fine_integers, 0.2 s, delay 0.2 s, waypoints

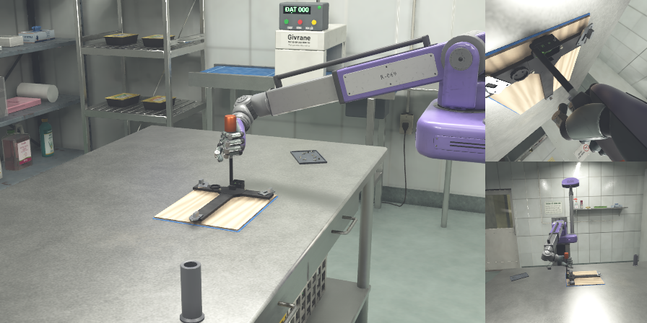R 718 108 134, 52 85 -14, -81 43 -40, 0, tips 36 65 102, 19 31 74, 6 29 74, -8 26 70, -21 27 69. Base. Camera -70 1789 652, 37 -89 -28, -92 -38 -1
71761,10822,13429,-11388,13003,4521,0,3606,6496,10200,1890,3144,7352,583,2852,7390,-805,2556,7017,-2093,2715,6941,0,0,0

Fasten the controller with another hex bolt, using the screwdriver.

71756,10808,13326,-11331,12912,4538,0,3402,6850,9993,1927,3051,7051,483,2852,7290,-795,2848,5412,-1776,2788,5079,-30,14,0
